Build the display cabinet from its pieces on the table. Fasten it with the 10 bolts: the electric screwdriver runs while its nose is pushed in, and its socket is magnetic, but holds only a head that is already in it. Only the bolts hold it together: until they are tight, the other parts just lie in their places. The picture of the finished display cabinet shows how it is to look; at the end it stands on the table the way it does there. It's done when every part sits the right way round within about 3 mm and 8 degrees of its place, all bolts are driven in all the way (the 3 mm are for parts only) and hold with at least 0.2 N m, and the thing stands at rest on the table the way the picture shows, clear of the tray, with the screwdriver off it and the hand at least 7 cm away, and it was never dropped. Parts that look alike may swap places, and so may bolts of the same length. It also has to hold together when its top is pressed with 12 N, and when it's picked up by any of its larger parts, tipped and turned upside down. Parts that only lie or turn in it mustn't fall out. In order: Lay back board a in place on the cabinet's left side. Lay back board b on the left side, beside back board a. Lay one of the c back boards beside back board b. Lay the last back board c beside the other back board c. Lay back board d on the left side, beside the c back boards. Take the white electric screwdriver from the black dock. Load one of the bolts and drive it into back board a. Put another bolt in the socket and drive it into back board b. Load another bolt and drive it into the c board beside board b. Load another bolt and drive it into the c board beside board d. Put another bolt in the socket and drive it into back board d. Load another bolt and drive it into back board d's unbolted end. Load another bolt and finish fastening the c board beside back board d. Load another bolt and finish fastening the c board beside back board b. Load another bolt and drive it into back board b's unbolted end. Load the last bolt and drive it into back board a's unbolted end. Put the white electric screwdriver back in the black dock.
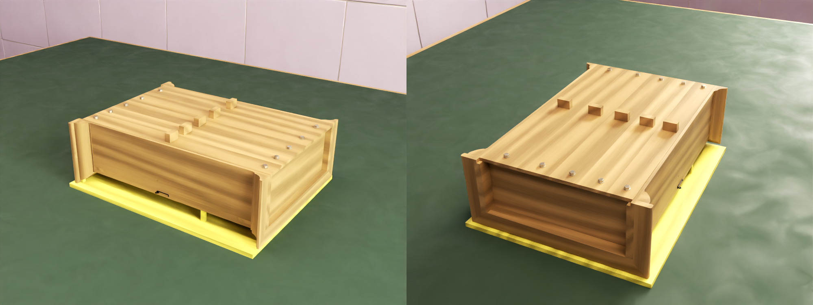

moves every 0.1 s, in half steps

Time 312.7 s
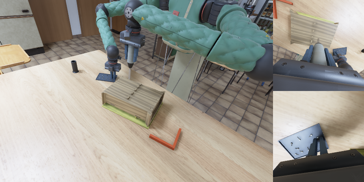C539 R469657473500600500597500474009e436561587 L502584410500600501412499547037e611543348

R501498502
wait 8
R501498502500500500491
hold
hold
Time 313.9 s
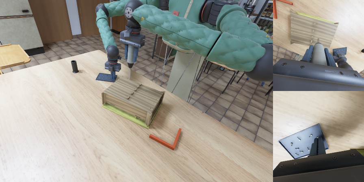C539 R469657473500600500597500474002e436561587 L502584410500600501412499547037e611543348

hold
hold
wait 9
R499492502 L501492504
R501482502 L498482506
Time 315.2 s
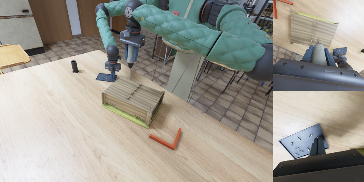C539 R469656473500600500597500474001e436561587 L502583410500600501412499547037e611542348

R501470504502502501500 L490476516
R500456506507510498500 L477476533
R497448505514522493500 L466478551
R494448509526536488500 L460480564
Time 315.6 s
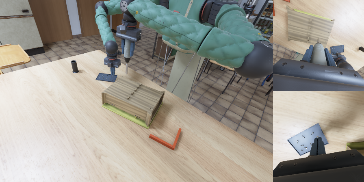C539 R469647474504600508593499463001e435557586 L496579418500600501412500547037e603542350

R493452511533548484500 L456482573
R494454509537552479500 L452486578e409500530
R494458507536552474500 L452486578499500502500
R492458506532556471500 L449482582
